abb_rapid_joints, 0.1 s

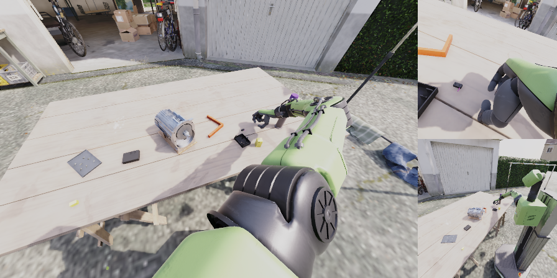R joints -47 83 45 46 112, 292 -692 32, 16 31 -94, 93 -37 4, 11, tips 18 29 106, 18 65 108, 7 44 74, -10 40 66. Torso joints 624. Base. Head -48 50. Camera 102 -58 615, 43 -48 -77, -74 -67 0
MoveAbsJ [-46.7,82.5,44.6,46.5,111.7], vmax, fine, tool0;
g_MoveTo 10.6;
Set_thumb [17.5,29.0,106.3];
Set_index [17.6,65.4,107.8];
Set_middle [6.5,43.6,74.1];
Set_ring [-9.9,40.2,66.2];
Set_torso [623.6];
Set_base [0.0,0.0,0.0];
Set_head [-48.0,49.9];

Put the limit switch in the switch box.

MoveAbsJ [-46.8,83.1,46.3,46.0,111.1], vmax, fine, tool0;
g_MoveTo 10.4;
Set_thumb [17.8,29.1,106.7];
Set_index [17.3,64.7,107.8];
Set_middle [6.5,43.7,74.3];
Set_ring [-9.9,40.3,66.5];
Set_head [-47.9,50.0];
